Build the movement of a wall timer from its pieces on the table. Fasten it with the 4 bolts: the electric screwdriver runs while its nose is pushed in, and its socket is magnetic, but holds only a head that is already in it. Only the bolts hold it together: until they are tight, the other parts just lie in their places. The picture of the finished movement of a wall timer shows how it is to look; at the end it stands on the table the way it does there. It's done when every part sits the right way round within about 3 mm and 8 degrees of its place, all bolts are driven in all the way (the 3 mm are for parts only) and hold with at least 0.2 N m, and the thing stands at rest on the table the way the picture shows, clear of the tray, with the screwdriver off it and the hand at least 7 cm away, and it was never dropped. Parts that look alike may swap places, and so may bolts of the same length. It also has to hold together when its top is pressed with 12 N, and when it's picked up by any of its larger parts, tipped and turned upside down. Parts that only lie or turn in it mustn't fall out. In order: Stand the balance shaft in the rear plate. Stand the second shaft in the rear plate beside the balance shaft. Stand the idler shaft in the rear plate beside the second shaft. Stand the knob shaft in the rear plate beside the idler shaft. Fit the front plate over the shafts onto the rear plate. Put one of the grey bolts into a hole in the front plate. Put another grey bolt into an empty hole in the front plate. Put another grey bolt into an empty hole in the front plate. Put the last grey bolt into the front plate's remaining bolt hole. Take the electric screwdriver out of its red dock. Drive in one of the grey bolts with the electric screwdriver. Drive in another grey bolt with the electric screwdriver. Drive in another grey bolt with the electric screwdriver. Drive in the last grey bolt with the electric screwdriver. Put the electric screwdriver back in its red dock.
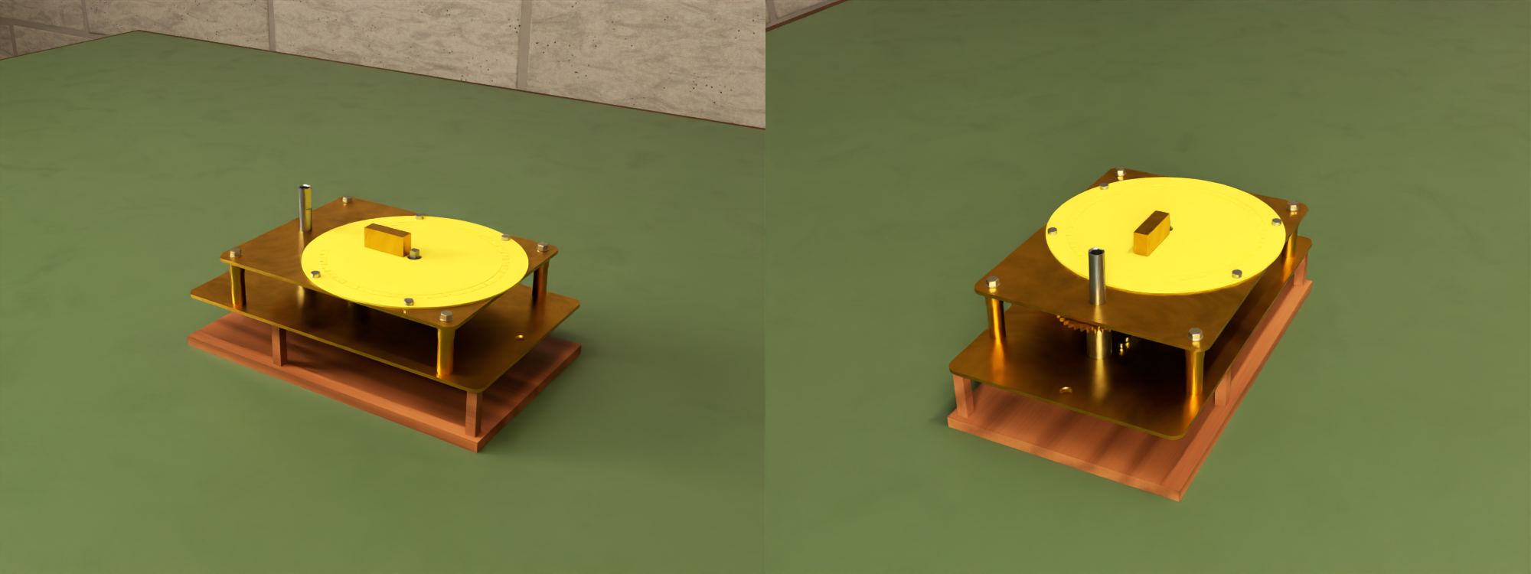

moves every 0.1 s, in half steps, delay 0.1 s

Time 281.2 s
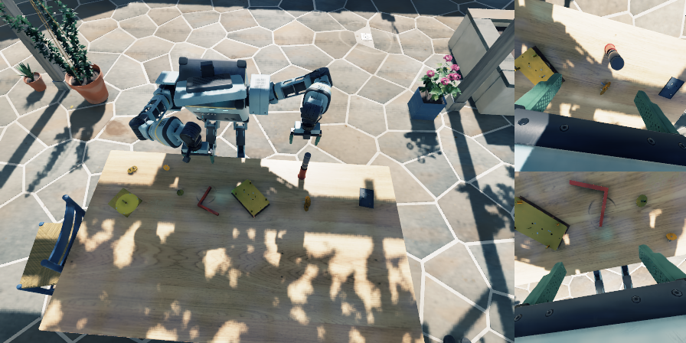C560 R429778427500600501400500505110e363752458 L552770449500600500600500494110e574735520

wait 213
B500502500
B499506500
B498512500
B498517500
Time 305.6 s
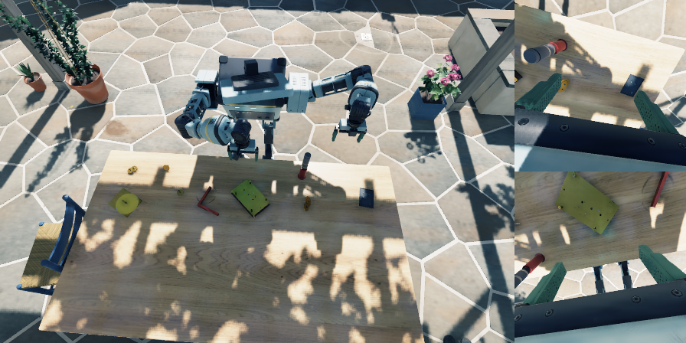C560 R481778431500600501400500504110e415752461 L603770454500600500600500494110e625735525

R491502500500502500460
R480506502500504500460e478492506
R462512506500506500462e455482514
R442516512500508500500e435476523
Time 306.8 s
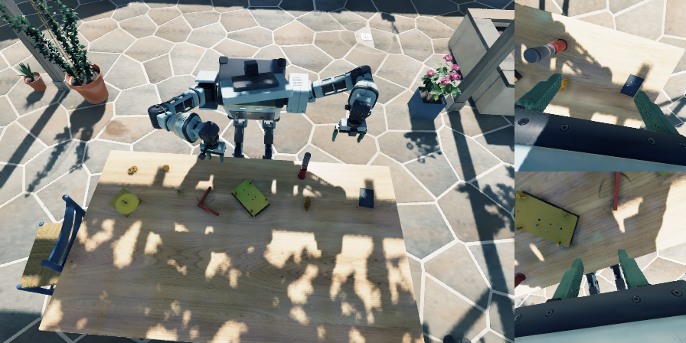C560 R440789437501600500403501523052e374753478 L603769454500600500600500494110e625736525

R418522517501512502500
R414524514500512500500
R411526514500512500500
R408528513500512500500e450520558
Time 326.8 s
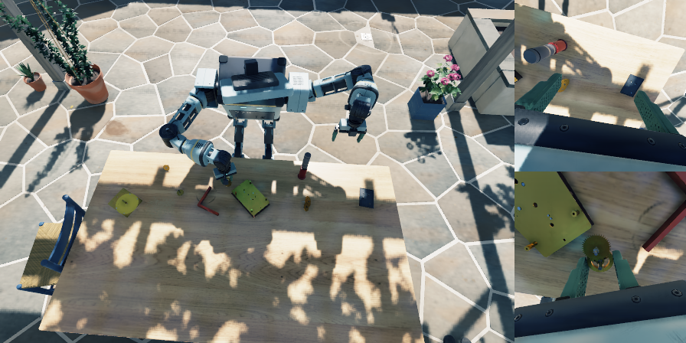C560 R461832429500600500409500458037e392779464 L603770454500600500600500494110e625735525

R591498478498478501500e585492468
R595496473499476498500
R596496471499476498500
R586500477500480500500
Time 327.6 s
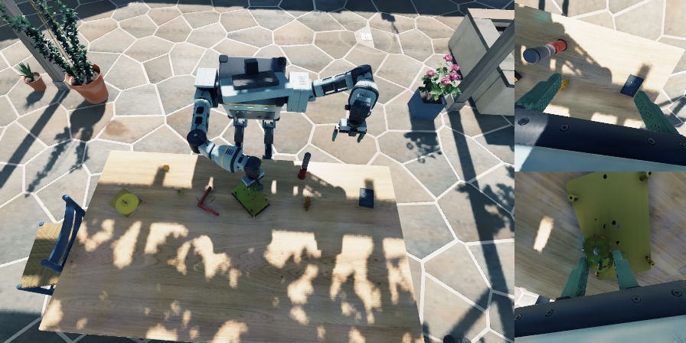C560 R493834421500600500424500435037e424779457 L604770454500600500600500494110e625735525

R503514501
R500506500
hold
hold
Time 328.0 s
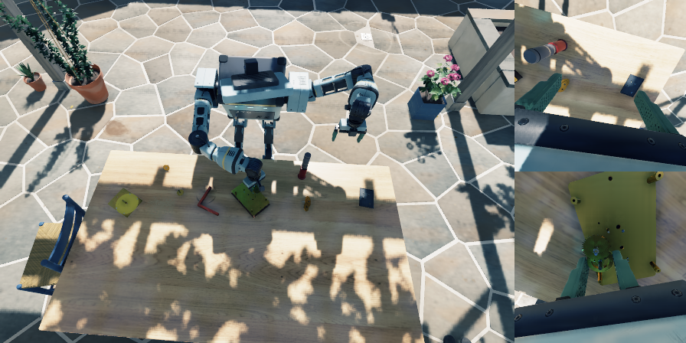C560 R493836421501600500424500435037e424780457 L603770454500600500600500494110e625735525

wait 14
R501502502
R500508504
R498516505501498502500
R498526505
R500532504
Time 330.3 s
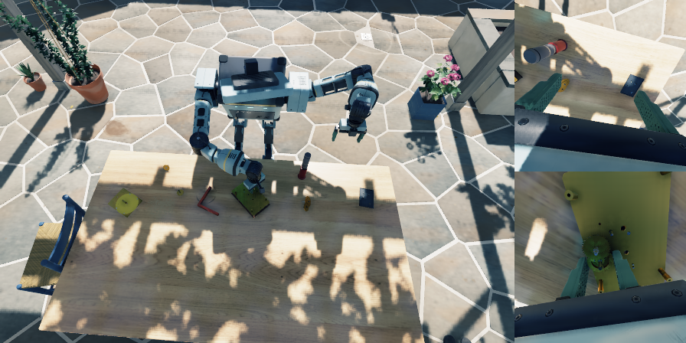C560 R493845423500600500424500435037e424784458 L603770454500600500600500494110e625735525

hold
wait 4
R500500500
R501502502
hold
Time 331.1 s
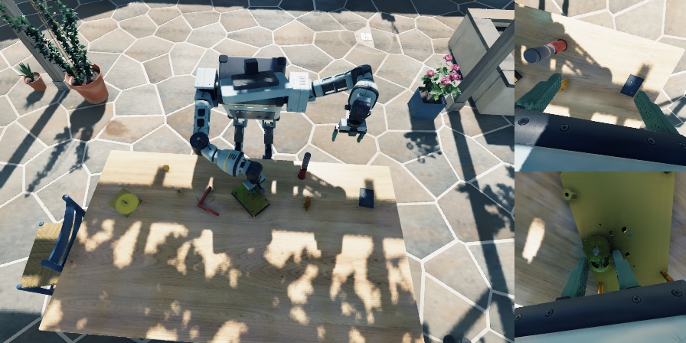C560 R493845423500600500424500435037e424784458 L603770454500600500600500494110e625735525

R500502500
R500502500
R500504500501500497500
R500500500500500500500
hold
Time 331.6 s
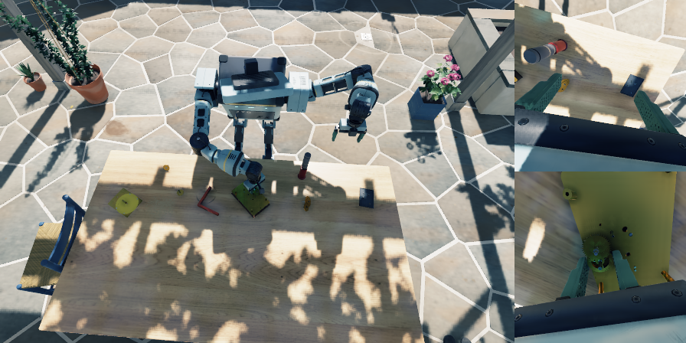C560 R493846423501600500424500435037e424785458 L603770454500600500600500494110e625735525

hold
hold
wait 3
R499500498
R500500496
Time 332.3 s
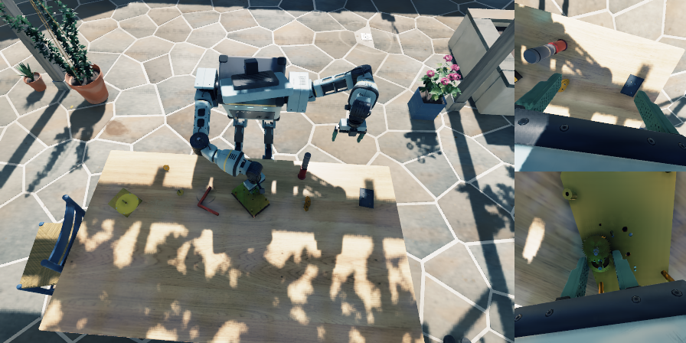C560 R493846423500600500424500435037e425784458 L603770454500600500600500494110e625735525

R501500497501500497500
hold
hold
R501502502
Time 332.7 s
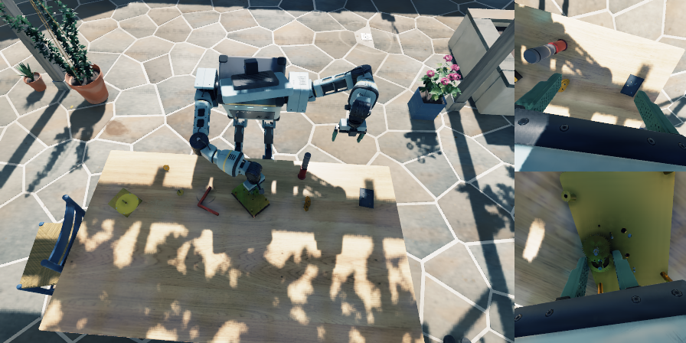C560 R493846422501600500424501435037e424785458 L603770454500600500600500494110e625735525

hold
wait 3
R500502500
R498502501
hold
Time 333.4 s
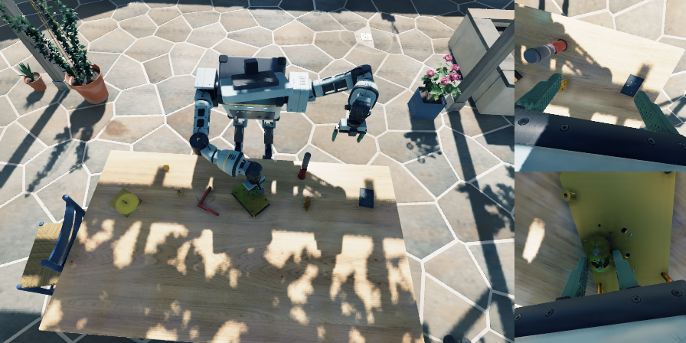C560 R493846422501600500424501435037e424785458 L603770454500600500600500494110e625735525

hold
R500500500
R502500499
hold
hold
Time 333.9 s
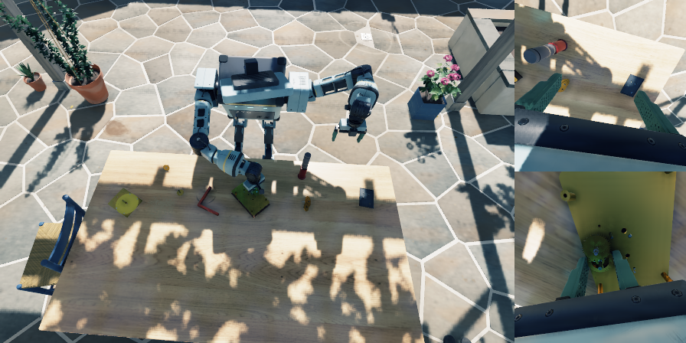C560 R493846422501600500424501435037e424785458 L603769454500600500600500494110e625735525

hold
hold
hold
R500502500
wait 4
R500502500500500500515
R500502500500500500510
hold
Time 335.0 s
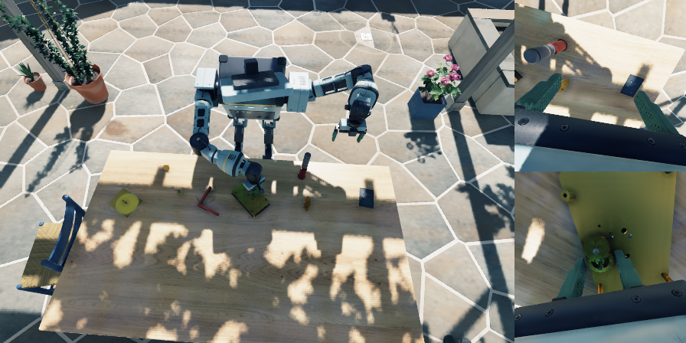C560 R493846422501600500424501435052e424785458 L603770454500600500600500494110e625735525

hold
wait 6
R500498500
R501494502
R501486502
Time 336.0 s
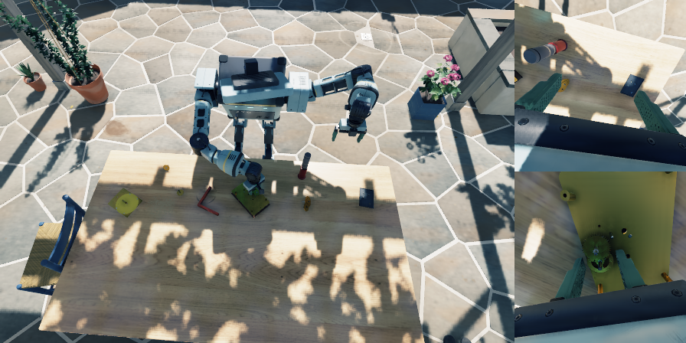C560 R493846422501600500424501435047e424785458 L603770454500600500600500494110e625735525

R502476499
R502466499
R500460500
R497464499
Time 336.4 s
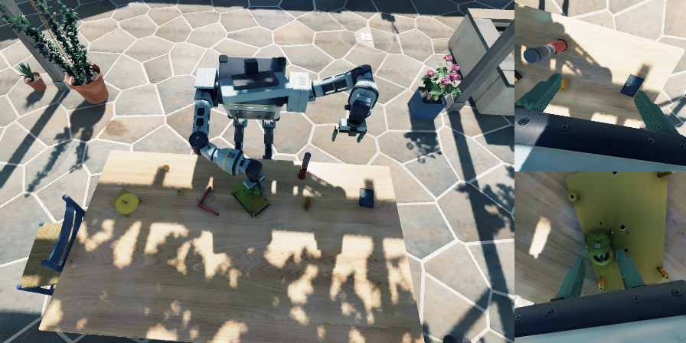C560 R493839422501600500424501435047e424781457 L603770454500600500600500494110e625735525

R497472499
R500482500
R500492500
hold
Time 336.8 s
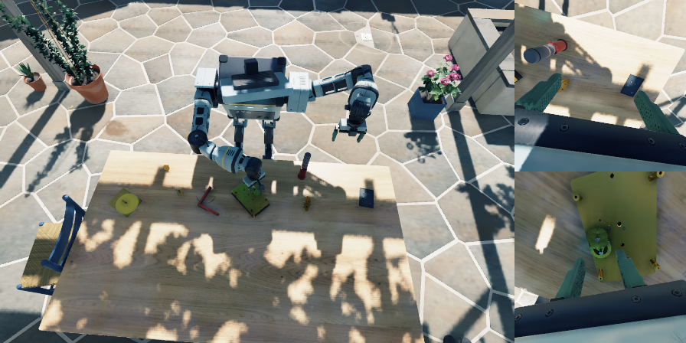C560 R493835422501600500424501435047e423779457 L603770454500600500600500494110e625735525

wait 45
L501500502
L504502502500498500500
L508504502498496501500
L512506505497496502500e507510512
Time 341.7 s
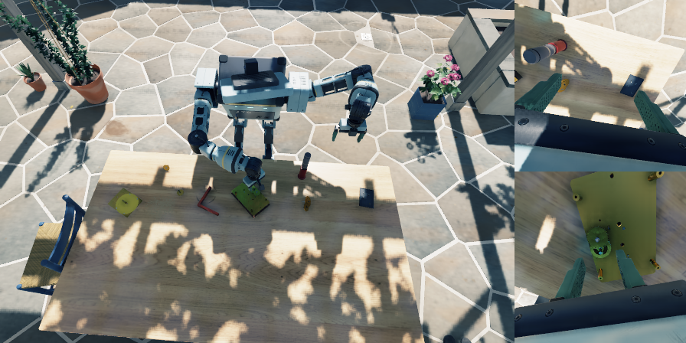C560 R493835422501600500424501435047e423779457 L604770454500600500600500495110e626736525

L513508506497494502500
L516510507497492502500
L517514509497492502500e512520516
L518518508497492502500
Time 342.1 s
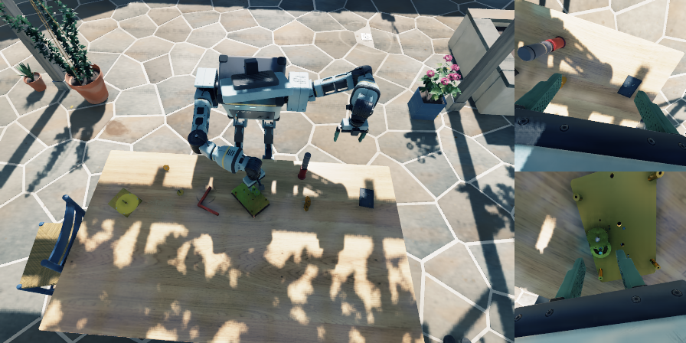C560 R493835422501600500424501435047e423779457 L607772455499600497600501500110e628740529

L516518507495492503500e513526518
L516522507495492503500
L514524504495490503500e512536516
L510526501493490504500
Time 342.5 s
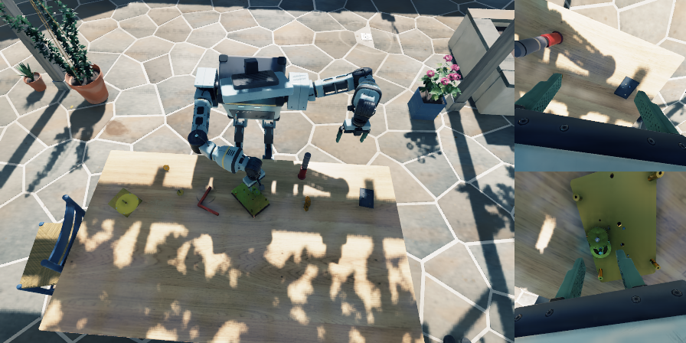C560 R493835422501600500424501435047e423779457 L610776457497600493600504506110e631747532

L504528500494494506500
L500528496494494506500e512540505
L495530491493496504500e511542499
L489528488493498504500e509544492
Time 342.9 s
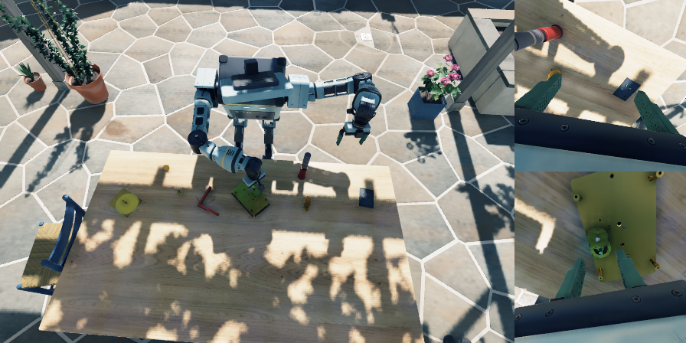C560 R493835422501600500424501435047e423779457 L611782456493599487599508512110e633756533

L482528485493498504500e508544486
L477524481493498504500e505540481
L473520476492502502500e503538477
L467518475491504500500
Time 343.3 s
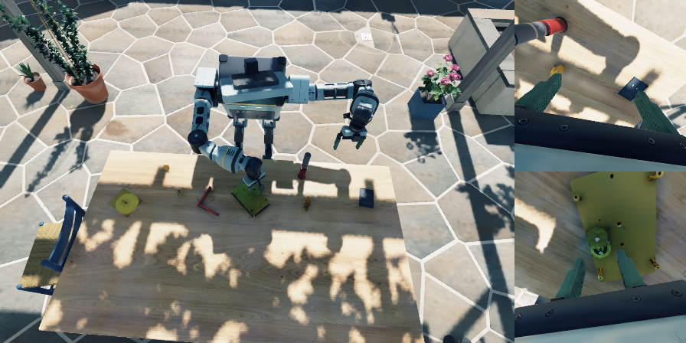C560 R493835422501600500424501435047e423779457 L607788453491598482599511512110e635764530

L464512472491504500500
L460508470491504500500
L458504471490506499500e497524463
L456500472489506497500e495514466
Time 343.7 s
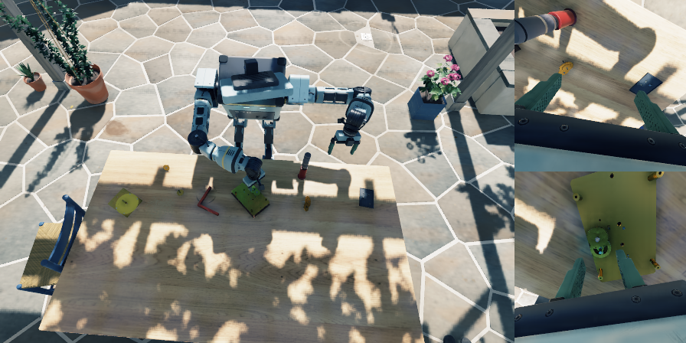C560 R493835422501600500424501435047e423779457 L599790446490596476599512508110e634770522

Re502500499 L456496472489506497500e495506466
L457496474491506496500
L453484474487508494500e491498459
L454478476487508494500e491488464
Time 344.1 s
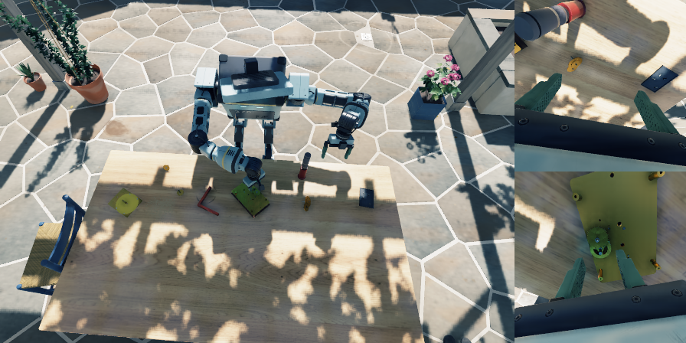C560 R493835422501600500424501435047e424779457 L591790441492595469600510503110e633772514

Re499504498 L461488481490506494500e491488473
L468490484492506493500
L471480485490506494500
L472480488491504496500e494484481
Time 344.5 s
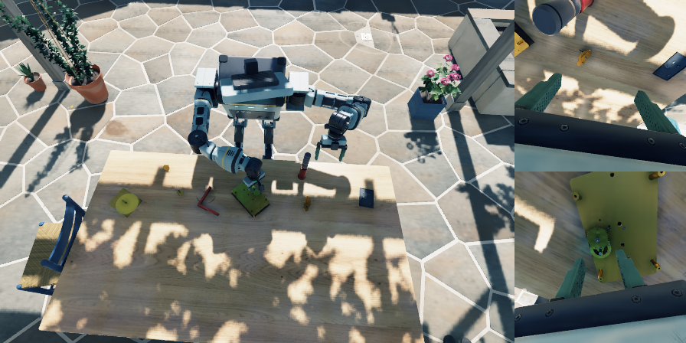C560 R493835422501600500424501435047e423779457 L583786437495593462600504497110e631770508

L479492491493502495500
L484492493495502496500
L488496495496502498500e497492490
Re499504498 L491494496496502498500
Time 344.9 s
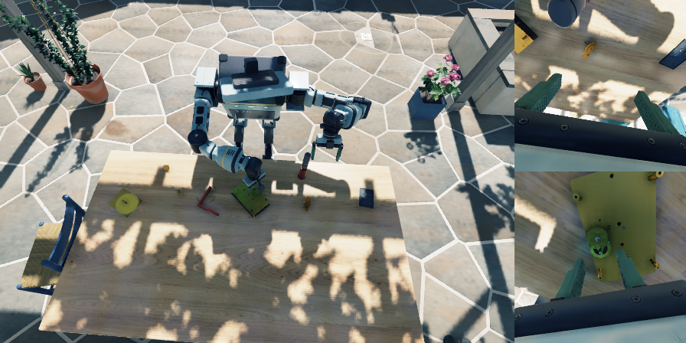C560 R493835422501600500424501435047e424778457 L578784435497591459600501495110e630768505

L495496498e499494498
Re499504498
Le500492504
Re500508500
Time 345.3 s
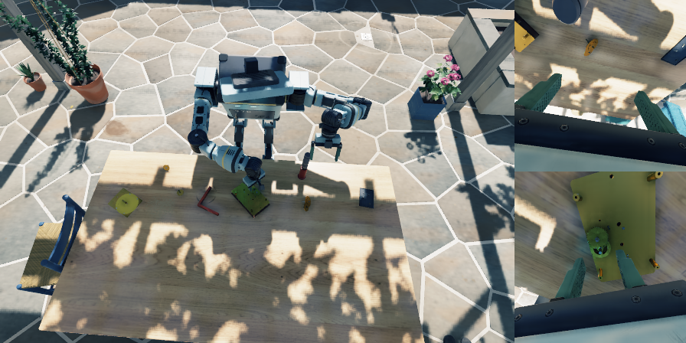C560 R493835422501600500424501435047e424779457 L577784434498591458600500495110e630768504

hold
L500504500500500500492
L500502496502506499500e501494502
L499512489505514497500
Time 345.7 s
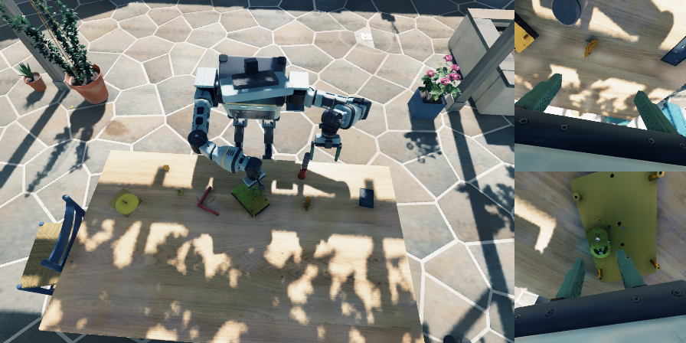C560 R493835422501600500424501435047e424779457 L577784434497590457600500494102e630768505

L498524480509526495500
L499538470510538494500
L501546461512552493500
L500556456514564492500
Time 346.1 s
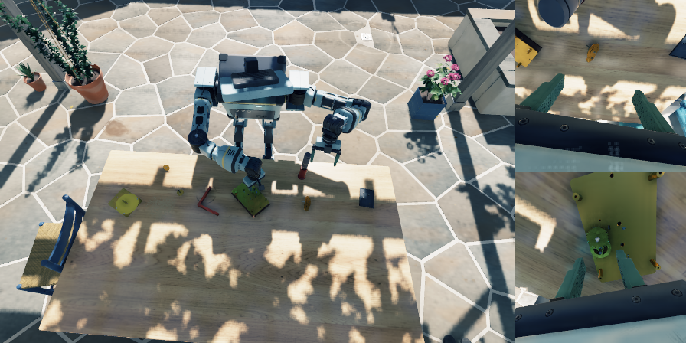C560 R493835422501600500424501435047e424779458 L577790429492593465596498471102e628770501

L498560453514570492500e483512462
L500560452513572495500
L501556453511570499500
L500556456508568502500
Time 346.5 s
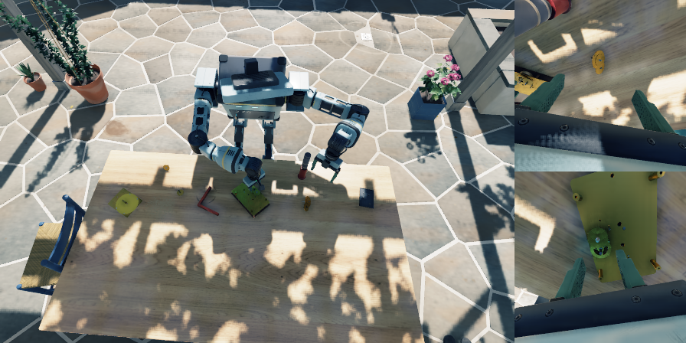C560 R493835422501600500424501435047e423779457 L577802419482597482569500428102e624773491

L498558455506568506500
L496556452505570509500
L494556453503570510500e454516443
L493558456502566512500
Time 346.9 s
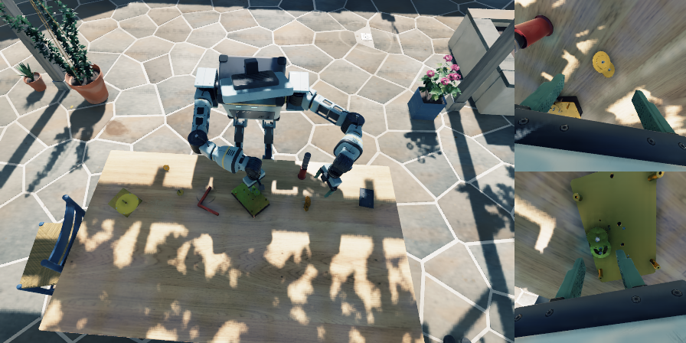C560 R493835422501600500424501435047e424779457 L577815409472596499524507403102e615777480

L494552465500554512500
L494546473499542510500
L494534485499526507500
L496524493499514503500
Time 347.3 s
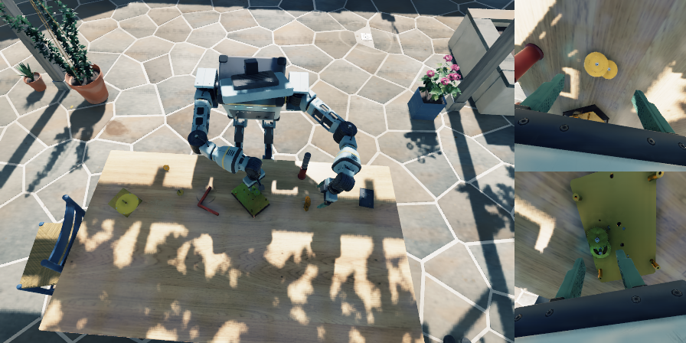C560 R493835422501600500424501435047e423779457 L576825402466593512486508401102e606781471

L498514497
hold
L500500500
hold
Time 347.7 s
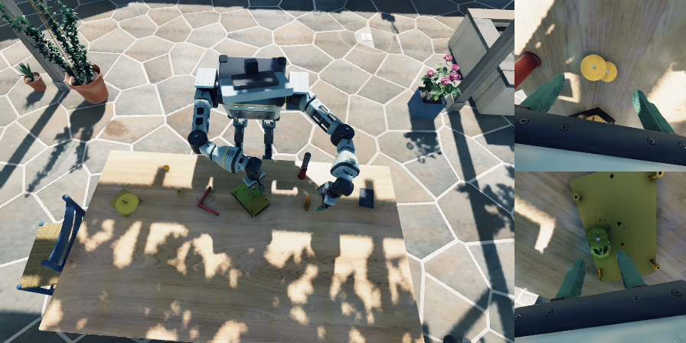C560 R493835422501600500424501435047e423779457 L575828402466593513483507402102e605782471

hold
L500500500
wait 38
L498504501
L493514504498502501500
L487530505499504503500
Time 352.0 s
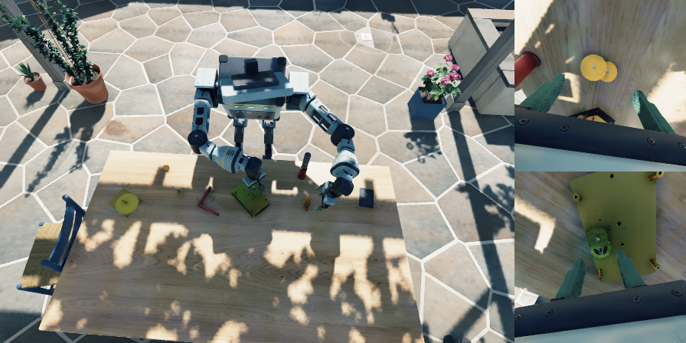C560 R493835422501600500424501435047e423779457 L575829402466593513482507402102e606783471

L480546505501506502500
L473558506
L474560508500504500500
L478554510e500518504
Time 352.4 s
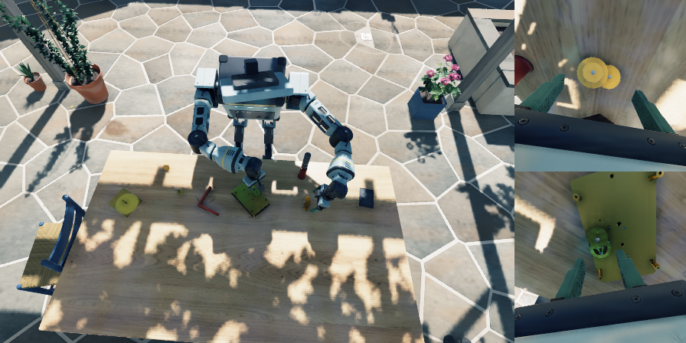C560 R493835422501600500424501435047e423779457 L570840403465593514479507402102e605788471

L483544510
L486532508
L491522505
L497512502
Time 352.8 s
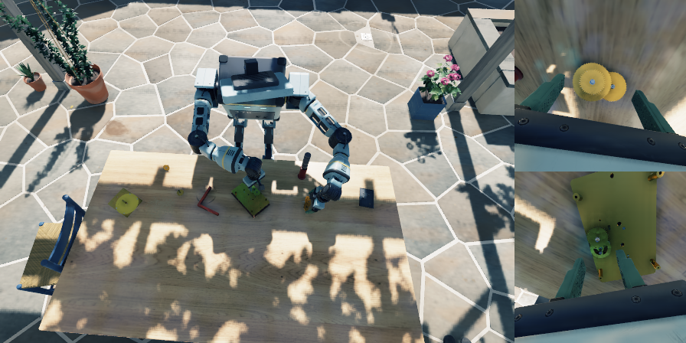C560 R493835422501600500424501435047e423780457 L567848405465593514479507403102e605791472

L498504501
hold
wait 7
L499502498
L499506498
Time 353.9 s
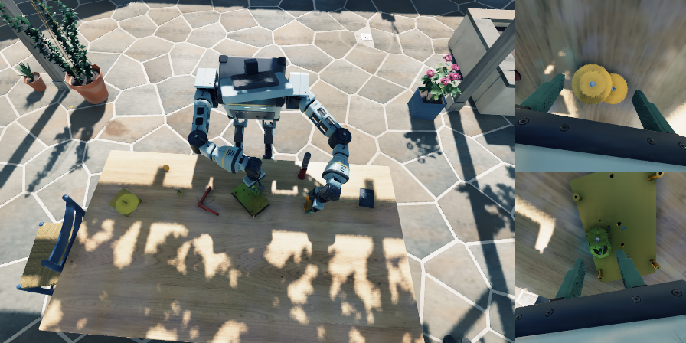C560 R493835422501600500424501435047e423780457 L567849405465593514479507403102e605791472

L497510499
L497512502
L497512502
L498508501
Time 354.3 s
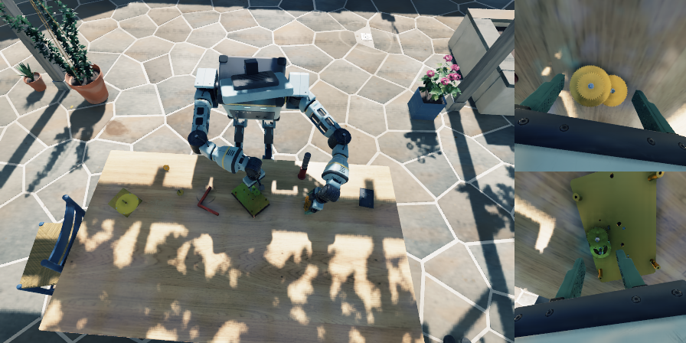C560 R493835422501600500424501435047e423780457 L566851405465593514478507403102e604792472

L499504498
L500502500500500500460
L500500500500500500460
L500500500500500500460
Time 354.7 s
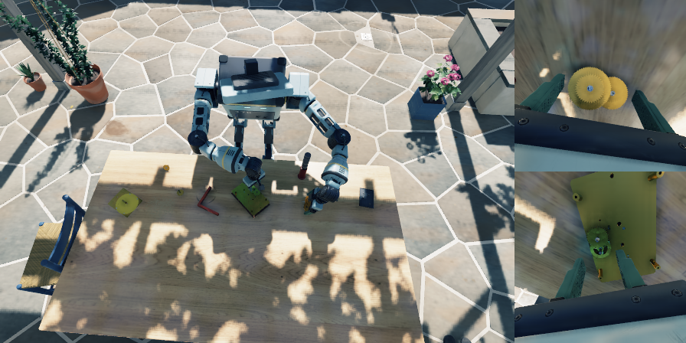C560 R493835422501600500424501435047e423780457 L566851405465593514478507403090e604792472

L500500500500500500490
L500500500500500500490
L500500500500500500490
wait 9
L500498500
L500496500
L498484501
L498468501
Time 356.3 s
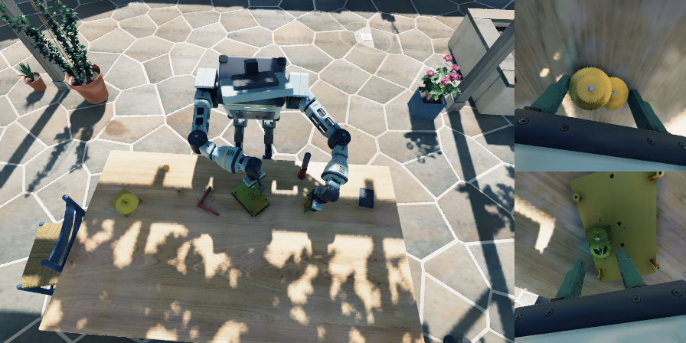C560 R493835422501600500424501435047e423780457 L566851405465593514478507403087e604792472

L498452501
L499442503
L499444503
L498460501
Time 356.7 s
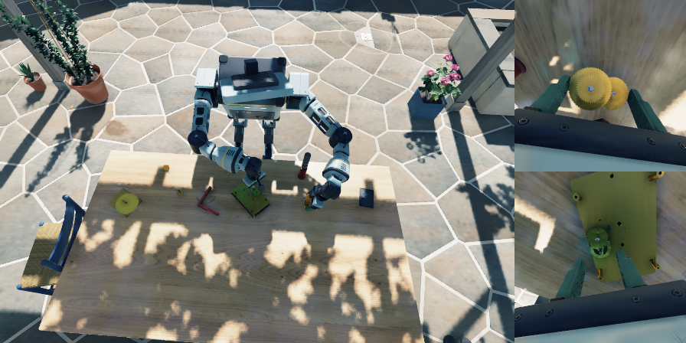C560 R493835422501600500424501435047e423780457 L565841406465593514478507403087e606788472

L500480500
L500494500
hold
hold
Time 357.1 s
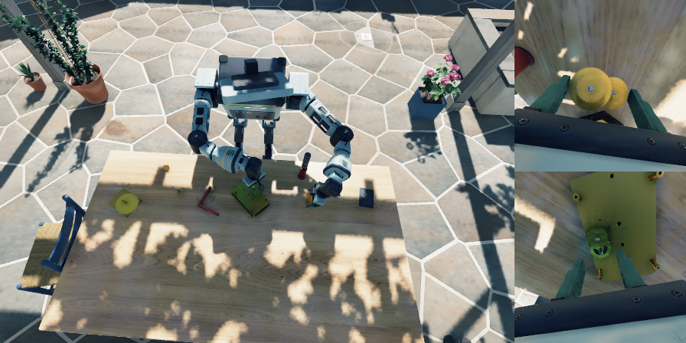C560 R493835422501600500424501435047e423780457 L565837406465593514478507403087e606787472

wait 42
R498500501 L500498500
R492496502 L502484499e502486499
R481492504498502501500 L501468497
R462482510498506501500 L501444497
R443474516498508501500 L499428498
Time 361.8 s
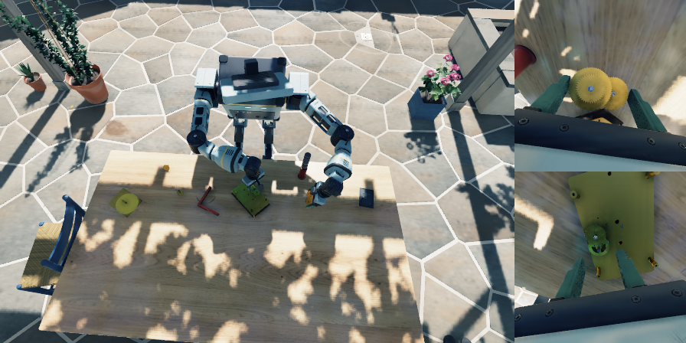C560 R490834423501600499424500435047e419779457 L566832405466593514478507403087e606784471

R428466518497510499500 L498418497
R420464520497512499500 L498422497
R413464522498512501500 L499436498
R412464523498510501500 L500456500
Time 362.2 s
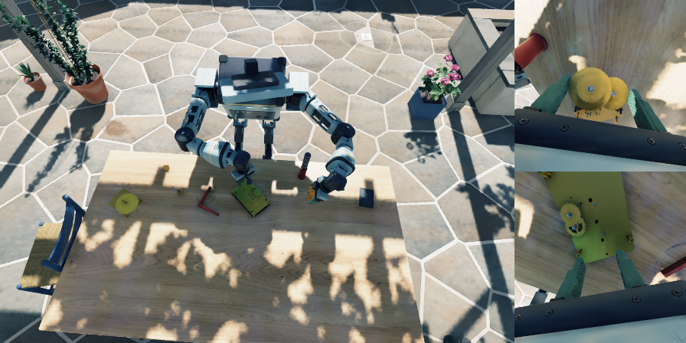C560 R474827427501600497419499442047e401775461 L565815405466593514478507403087e605778470

R413464524498510501500 L501478502
R414466523498512501500
R414466523497512499500
R414464523499512498500e427478546
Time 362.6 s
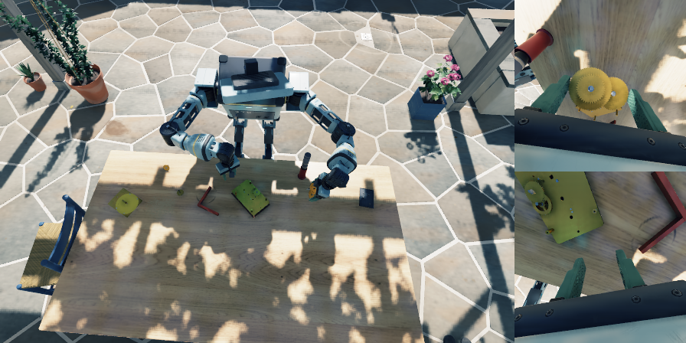C560 R455819432500600495414497449047e384772468 L566811405465593514478507403087e605777470

R414466523500512500500
R414468523498512501500
R421472522497510499500
R426472519497510499500
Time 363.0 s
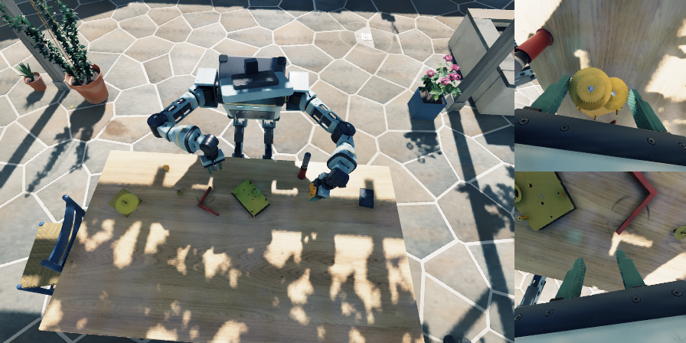C560 R437812436500600493410497456047e369769480 L566811405465593514478507403087e605776470

R424468520498512501500
R421464522498512501500
R419464523497512499500
R419468523497512499500
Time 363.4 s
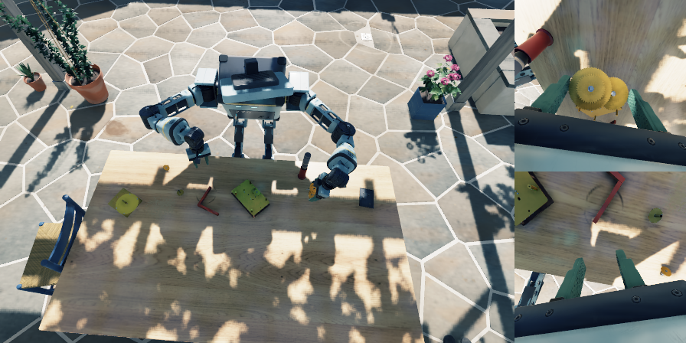C560 R420805441500600491407497464047e358767492 L566811405465593514478507403087e605776470

R418468521497512499500
R419466523497510499500e466490565
R417462524497510499500
R416462527497512499500
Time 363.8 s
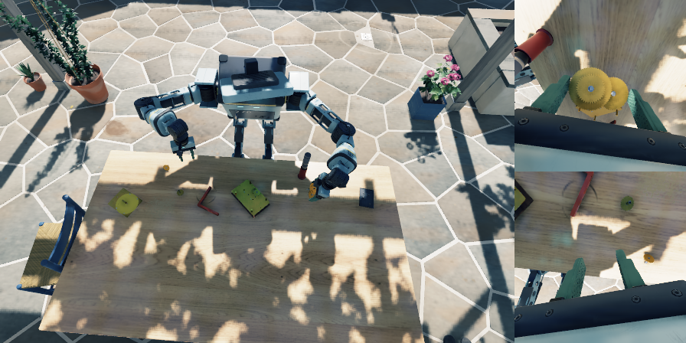C560 R403797445501599488404497472047e350766507 L566811405465593514478507403087e605775470

R418468526498512501500
R429472520498510501500
R450480513
R470486508500504500500
